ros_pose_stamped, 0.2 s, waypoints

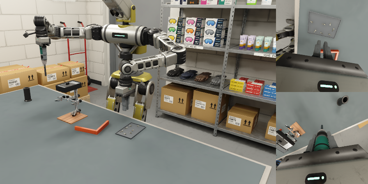R 436 -338 313, 0 -1 -100, -40 -92 1, 34. L 465 259 123, 0 0 -100, 100 -7 0, 10. Base. Camera 1419 835 595, -83 -44 -33, -48 88 2
right_pose: {position: {x: 0.4357, y: -0.3379, z: 0.3135}, orientation: {x: 0.979, y: -0.205, z: 0.003, w: 0.004}}
right_gripper: {position: 0.0340}
left_pose: {position: {x: 0.4648, y: 0.2586, z: 0.1228}, orientation: {x: 0.731, y: 0.682, z: -0.001, w: 0.001}}
left_gripper: {position: 0.0099}
base: {forward: 0.0000, left: 0.0000, turn_left: 0.000}

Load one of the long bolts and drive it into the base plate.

right_pose: {position: {x: 0.4327, y: -0.2945, z: 0.3297}, orientation: {x: 0.987, y: -0.158, z: 0.004, w: 0.004}}
right_gripper: {position: 0.0000}
left_pose: {position: {x: 0.4633, y: 0.2676, z: 0.1112}, orientation: {x: 0.725, y: 0.689, z: 0.003, w: 0.000}}
